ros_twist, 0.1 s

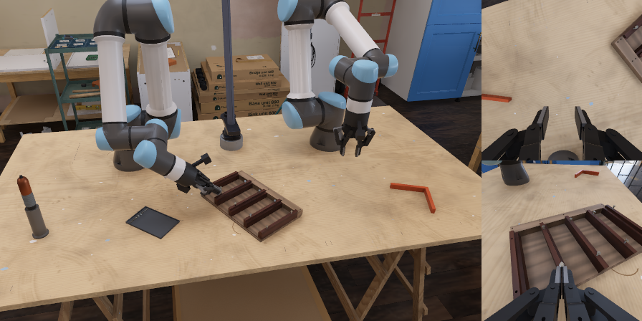R 398 -132 826, -8 76 -64, 99 11 0, 2. L 430 330 951, 0 0 -100, -26 -97 0, 40. Camera 1469 -268 1615, -83 18 -53, 20 98 1

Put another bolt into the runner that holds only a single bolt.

right_twist: {linear: {x: 0.000, y: 0.000, z: 0.000}, angular: {x: 0.00, y: 0.00, z: 0.00}}
right_gripper: {position: 0.000}
left_twist: {linear: {x: 0.000, y: 0.000, z: 0.000}, angular: {x: 0.00, y: 0.00, z: 0.00}}
left_gripper: {position: 0.040}
